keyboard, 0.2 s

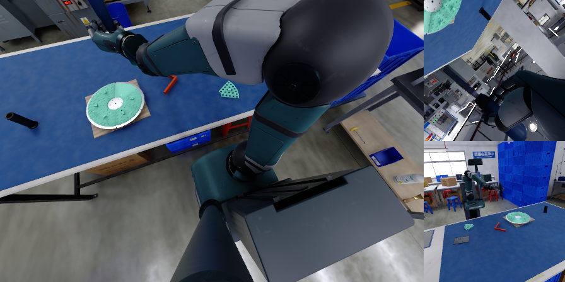R -316 278 492, -27 1 96, -96 0 -27, 24, tips 16 28 124, 21 67 125, 4 66 125. Base. Camera 676, 0 93 36, 100 0 0

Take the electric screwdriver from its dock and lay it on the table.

> d3 w1 x15 B 0 0 -0.1
